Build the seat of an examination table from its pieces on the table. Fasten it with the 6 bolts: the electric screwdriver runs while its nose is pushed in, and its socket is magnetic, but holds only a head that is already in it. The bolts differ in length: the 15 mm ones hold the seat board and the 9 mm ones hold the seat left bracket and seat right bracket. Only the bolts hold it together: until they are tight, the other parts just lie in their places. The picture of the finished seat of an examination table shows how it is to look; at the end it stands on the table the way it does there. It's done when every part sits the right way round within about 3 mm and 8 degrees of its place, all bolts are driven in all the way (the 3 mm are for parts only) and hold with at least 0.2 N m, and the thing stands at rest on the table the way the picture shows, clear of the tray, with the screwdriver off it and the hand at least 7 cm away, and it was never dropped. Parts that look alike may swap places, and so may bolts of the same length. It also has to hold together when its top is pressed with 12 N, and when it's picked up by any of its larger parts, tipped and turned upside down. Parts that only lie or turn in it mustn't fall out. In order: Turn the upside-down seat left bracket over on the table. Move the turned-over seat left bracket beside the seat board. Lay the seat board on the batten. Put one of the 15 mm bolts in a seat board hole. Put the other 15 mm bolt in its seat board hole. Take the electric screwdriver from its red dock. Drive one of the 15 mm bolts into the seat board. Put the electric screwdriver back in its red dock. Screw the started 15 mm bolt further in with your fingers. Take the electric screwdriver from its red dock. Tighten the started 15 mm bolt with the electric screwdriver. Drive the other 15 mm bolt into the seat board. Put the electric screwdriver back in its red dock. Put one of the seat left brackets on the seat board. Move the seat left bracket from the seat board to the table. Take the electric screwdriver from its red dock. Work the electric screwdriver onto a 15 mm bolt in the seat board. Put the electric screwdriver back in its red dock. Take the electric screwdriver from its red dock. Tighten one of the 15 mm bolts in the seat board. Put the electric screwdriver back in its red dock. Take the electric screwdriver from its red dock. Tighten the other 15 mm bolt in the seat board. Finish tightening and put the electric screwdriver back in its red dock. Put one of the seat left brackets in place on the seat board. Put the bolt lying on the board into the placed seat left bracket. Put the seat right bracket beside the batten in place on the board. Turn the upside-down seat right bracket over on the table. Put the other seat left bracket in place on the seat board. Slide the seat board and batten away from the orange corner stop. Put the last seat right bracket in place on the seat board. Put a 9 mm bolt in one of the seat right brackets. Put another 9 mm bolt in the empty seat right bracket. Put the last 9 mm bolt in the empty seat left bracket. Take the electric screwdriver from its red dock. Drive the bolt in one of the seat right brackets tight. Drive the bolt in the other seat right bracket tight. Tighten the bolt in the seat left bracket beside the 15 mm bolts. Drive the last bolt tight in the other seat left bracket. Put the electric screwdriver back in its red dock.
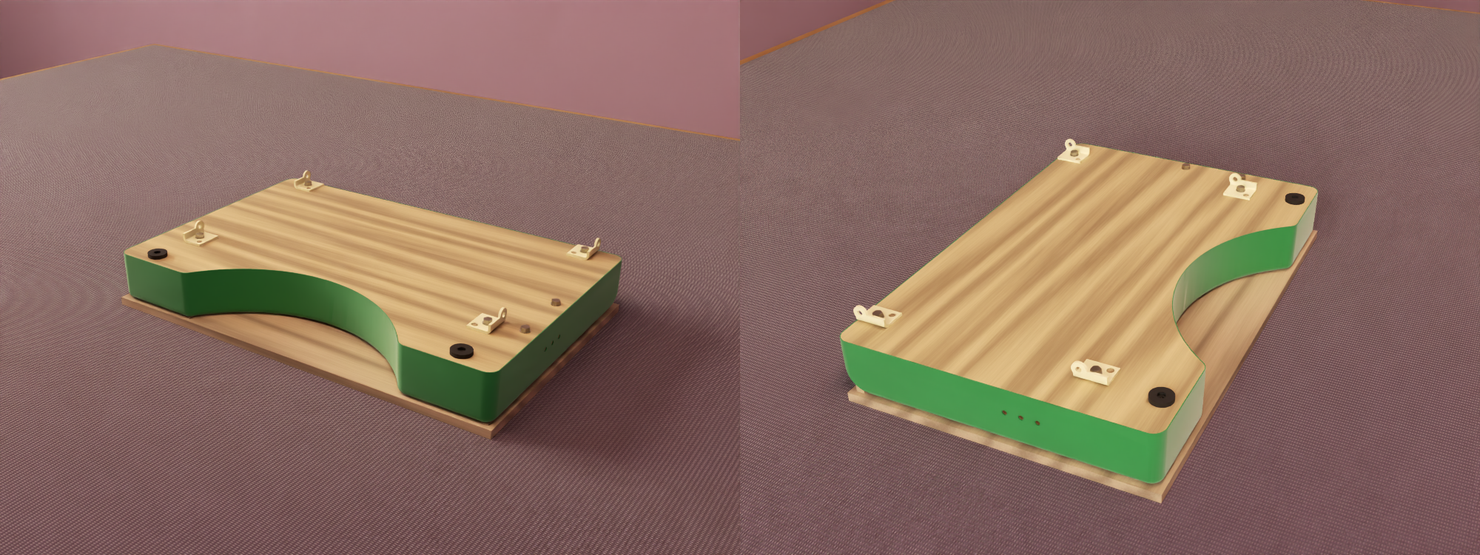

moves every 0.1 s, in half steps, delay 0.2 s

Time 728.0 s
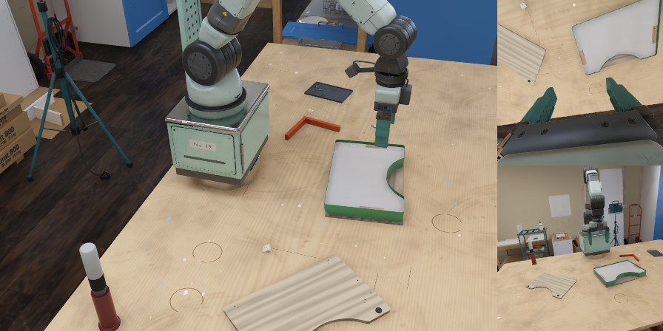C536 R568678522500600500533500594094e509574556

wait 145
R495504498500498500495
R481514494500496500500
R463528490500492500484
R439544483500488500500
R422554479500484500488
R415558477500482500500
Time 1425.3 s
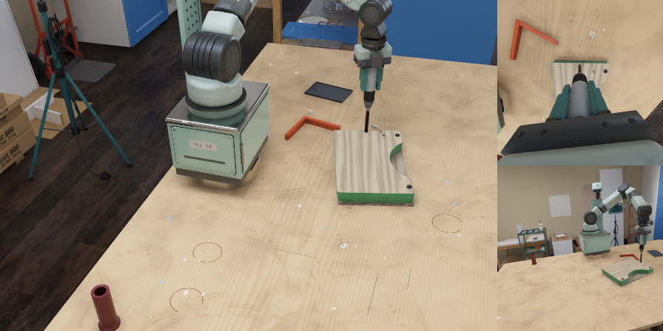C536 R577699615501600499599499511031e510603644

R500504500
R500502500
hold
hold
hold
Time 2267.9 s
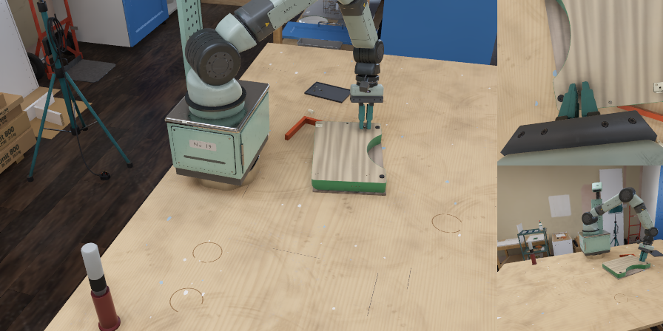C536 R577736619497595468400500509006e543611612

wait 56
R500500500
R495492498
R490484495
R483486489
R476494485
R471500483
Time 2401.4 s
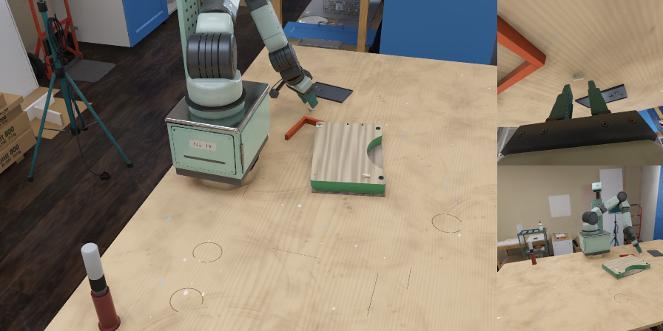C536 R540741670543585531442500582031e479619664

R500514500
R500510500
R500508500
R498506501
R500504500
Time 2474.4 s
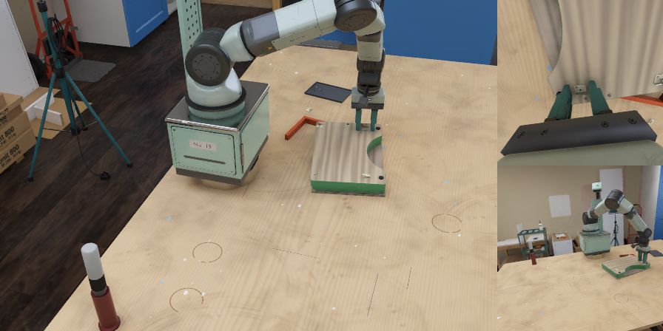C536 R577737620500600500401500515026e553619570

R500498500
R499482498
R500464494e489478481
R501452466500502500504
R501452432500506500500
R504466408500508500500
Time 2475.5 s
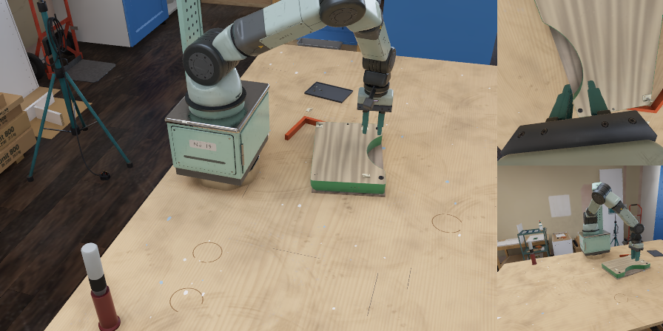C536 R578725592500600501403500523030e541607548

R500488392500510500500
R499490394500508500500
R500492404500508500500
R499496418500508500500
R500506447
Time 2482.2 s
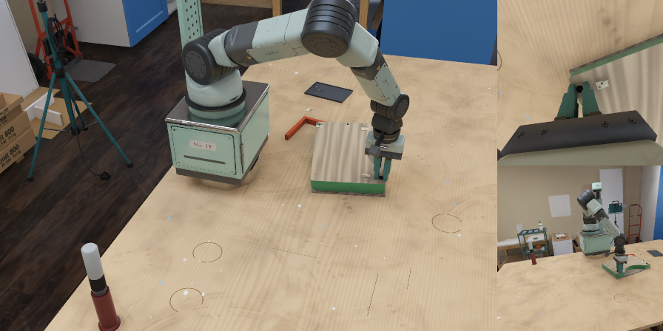C536 R578737557500600500406499533013e534615528

R531500487
R536500483
R538500482
R533500486
R524500489
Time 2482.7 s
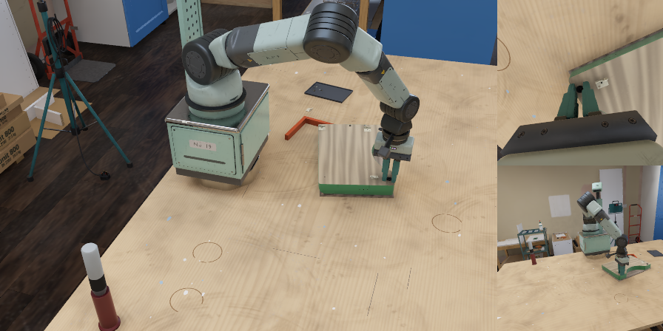C536 R585737555499600501406499533014e536619527

hold
hold
hold
hold
hold
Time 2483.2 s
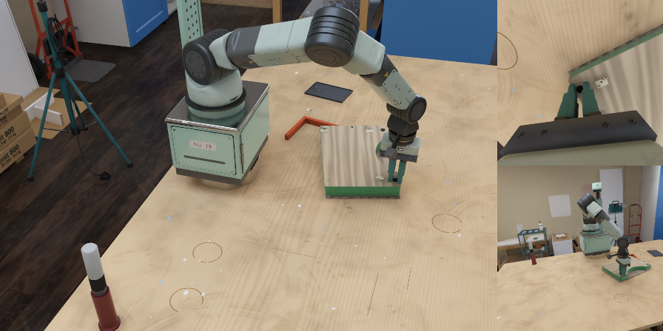C536 R587737554499600501406499533013e536620527

hold
hold
hold
hold
hold
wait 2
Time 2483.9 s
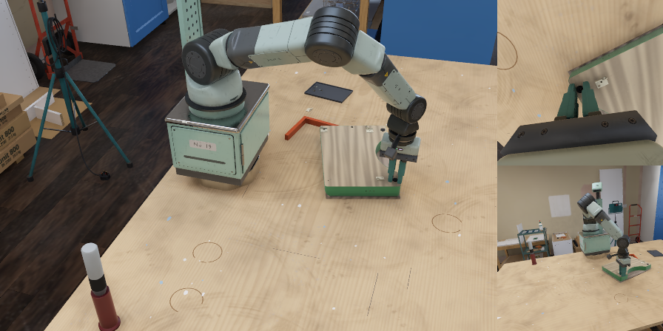C536 R587737554499600501406499533013e536620527

hold
hold
hold
hold
hold
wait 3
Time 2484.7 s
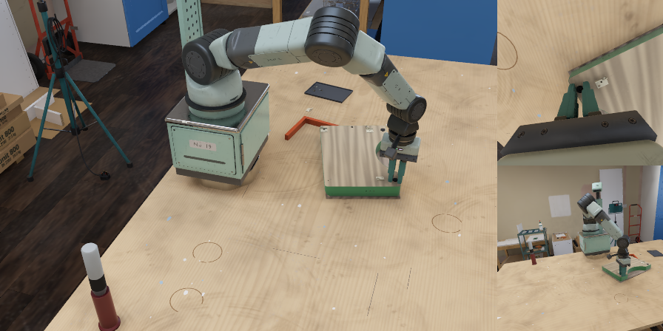C536 R587737554499600501406499533013e536620527

hold
hold
hold
hold
hold
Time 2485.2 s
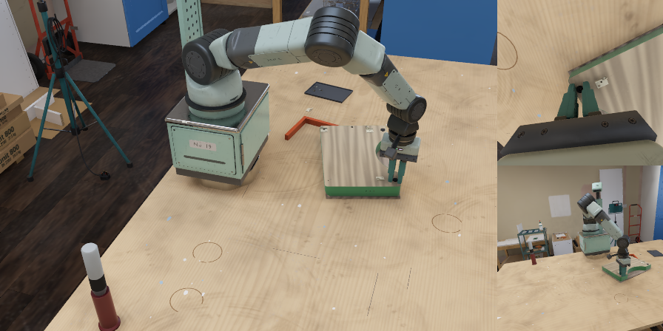C536 R587737554499600501406499533013e536620527

hold
hold
hold
hold
hold
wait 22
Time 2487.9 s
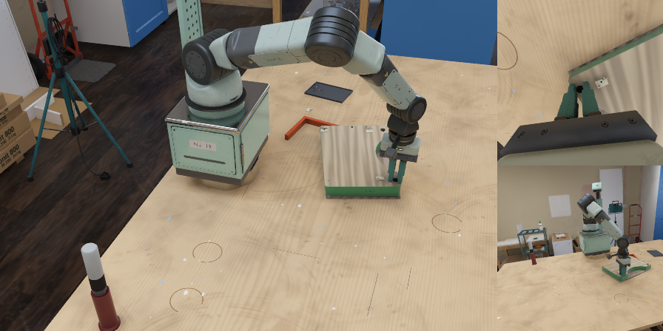C536 R587737554499600501406499533013e536620527

hold
hold
hold
hold
hold
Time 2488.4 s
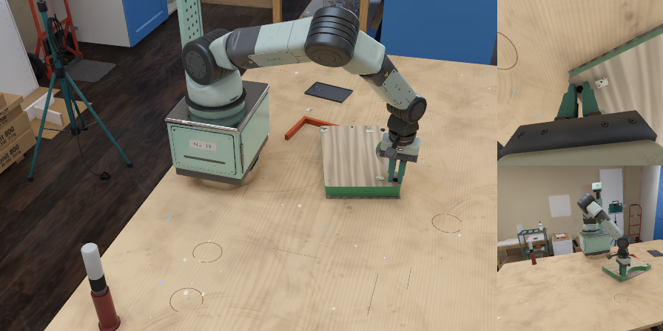C536 R587737554499600501406499533013e536620527

hold
hold
hold
hold
hold
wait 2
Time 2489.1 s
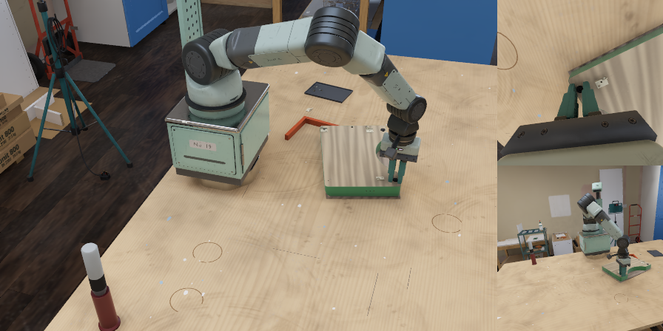C536 R587737554499600501406499533013e536620527

hold
hold
hold
hold
hold
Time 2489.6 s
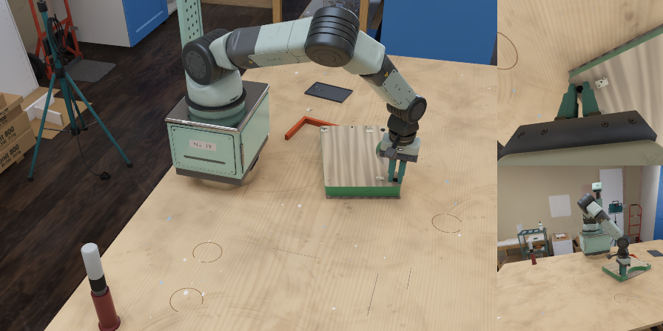C536 R587737554499600501406499533013e536620527

hold
hold
hold
hold
hold
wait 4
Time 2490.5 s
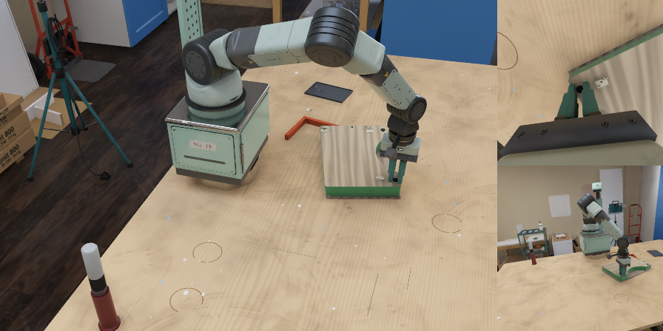C536 R587737554499600501406499533013e536620527

hold
hold
hold
hold
hold
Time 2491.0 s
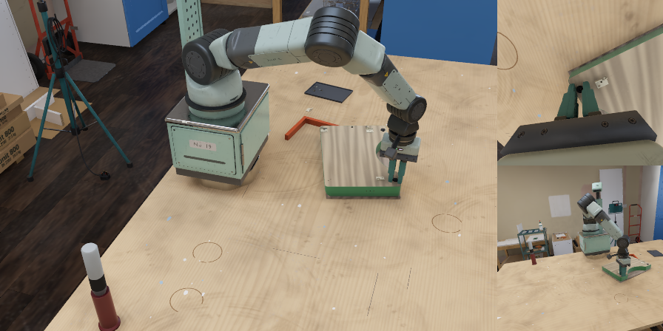C536 R587737554499600501406499533013e536620527

hold
hold
hold
hold
hold
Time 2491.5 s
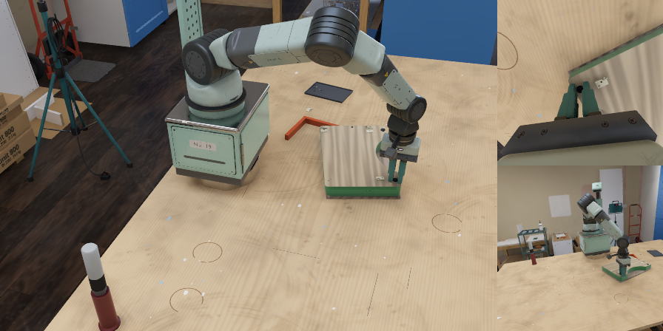C536 R587737554499600501406499533013e536620527

hold
hold
hold
hold
hold
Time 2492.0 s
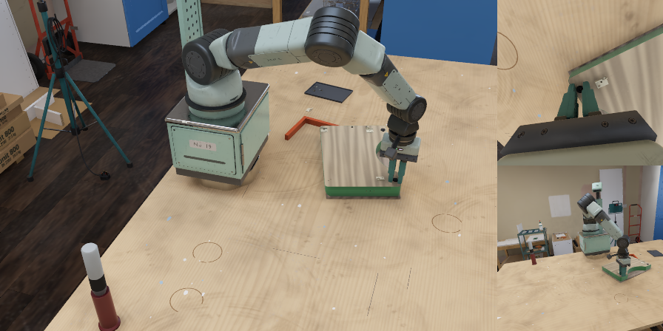C536 R587737554499600501406499533013e536620527

hold
hold
hold
hold
hold
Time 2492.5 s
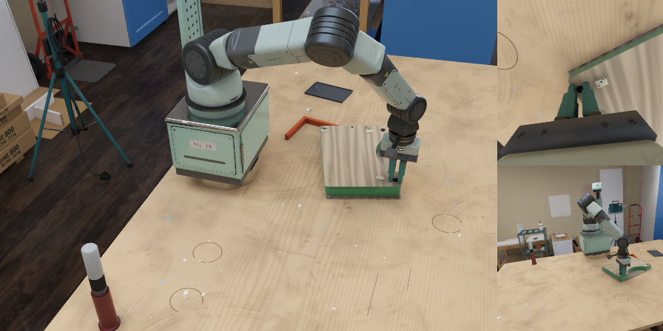C536 R587737554499600501406499533013e536620527

R505500496
R503500497
R502500499499500498514
R500500500499500498512
hold
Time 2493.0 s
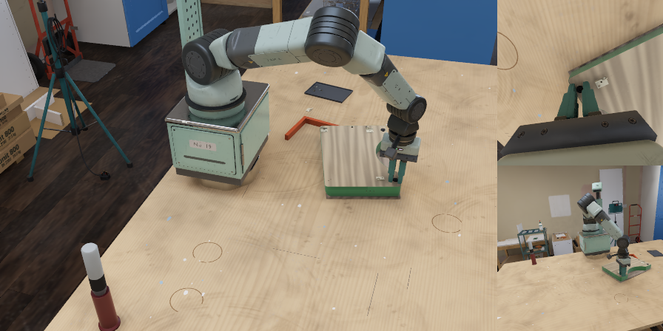C536 R587737554499600501406499533013e536620527

hold
R500496500
R499480504500502500500
R496462514500506500500e489474504
R484460544500520500500
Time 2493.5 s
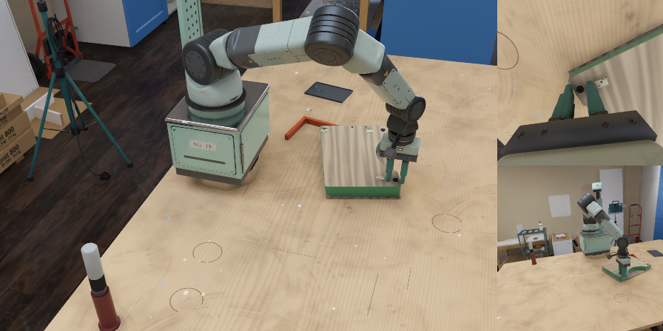C536 R587736554500600501406500533025e536619528

R469468575500534500505
R459484599500542500500
R457496602500544500500
R454502605501546502497e524472581
R454502605501548502500
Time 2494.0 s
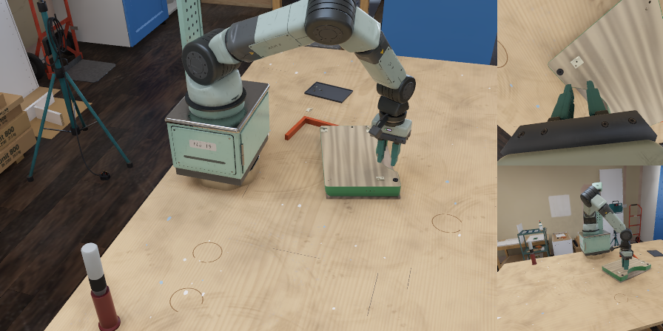C536 R580729570501600500417500555030e538608541

R454502605500548500500
R454502605500548500500
R455500601500546500500e512484593
R457500606501548502500
R456500604501548502500
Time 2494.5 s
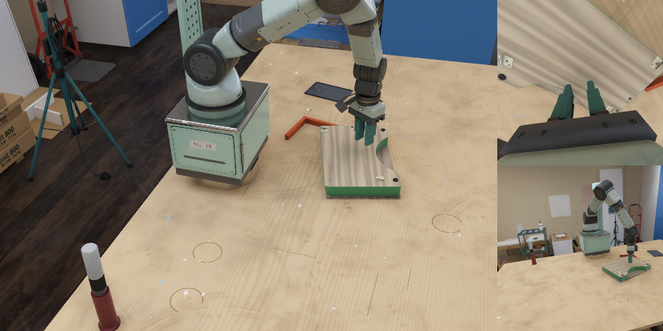C536 R569730597500600500446500584027e543601565

R459500601500546500503
R457502602500546500500
R456504604500548500500
R456502603500548500500
R456500604502546499500
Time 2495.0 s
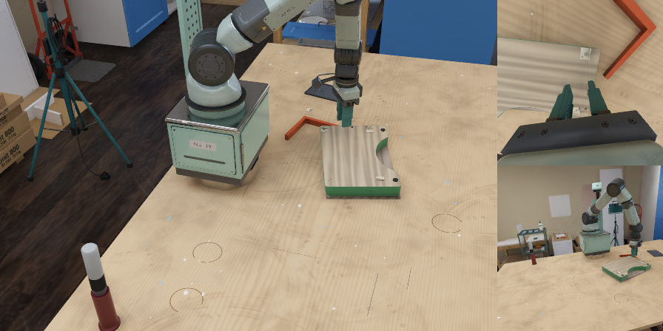C536 R558730624500600500485500599030e541599592

R456500604502546499500
R456502603500546500500
R454500605500546500500e469510581
R456498604500546500500
R461500594500542500500
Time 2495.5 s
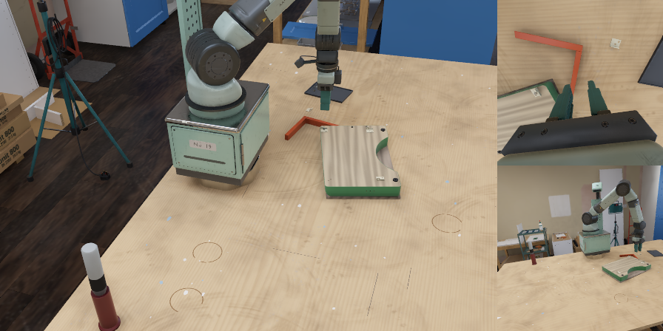C536 R547730651500600500527500596030e534600615

R468506577500536500500
R481516547502522499500
R489524523500512500500
R498518507
R499508503
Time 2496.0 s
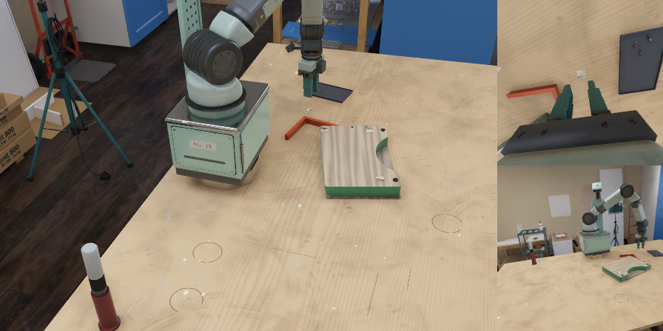C536 R539732669500600500554500584030e528604629

hold
hold
hold
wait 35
R500506500
R500520500
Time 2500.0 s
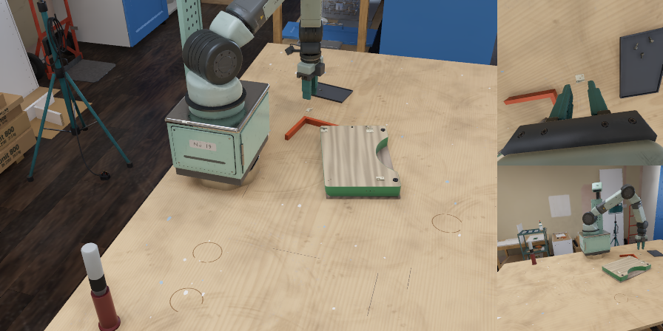C536 R538734670500600500555500584030e528605629

R498534501
R498544501
R498544501
R500534500502500499500
R500522500
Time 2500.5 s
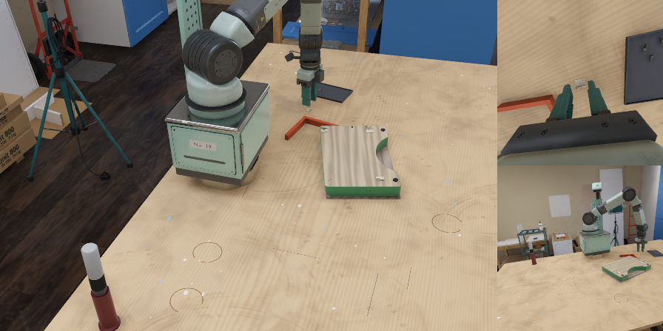C536 R538742670500600500555500584030e529611634

R500516500
R500512500
R500510500
R500506500
R500504500
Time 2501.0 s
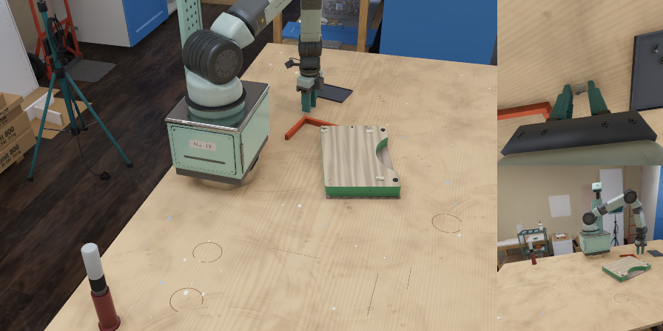C536 R538747670500600501555499584030e530614636

R502504499
hold
R501504497
R499502498500500500469
hold
hold
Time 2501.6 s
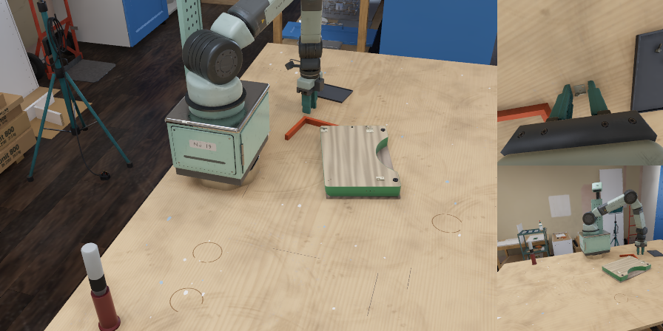C536 R538747670500600501555499584030e530615636

hold
hold
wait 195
R501496502
R501480502
R501454497e503468473
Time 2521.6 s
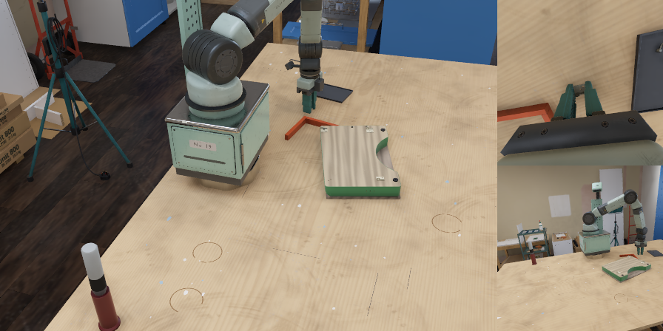C536 R538747670500600501555499584020e530615636

R501426485500504500500
R502418463500510500500
R499438430500518500500
R500464404499524503500
R501478394499528503500
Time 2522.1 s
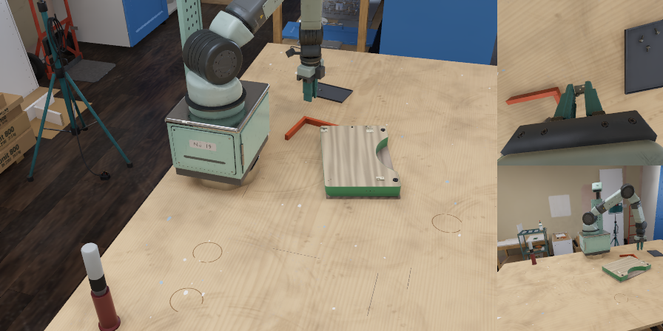C536 R539732663501600501560499580020e528601626

R505484392498530501500
R505488394500530500500
R506490392500530500500
R505490394500528500500
R503488395498528501500
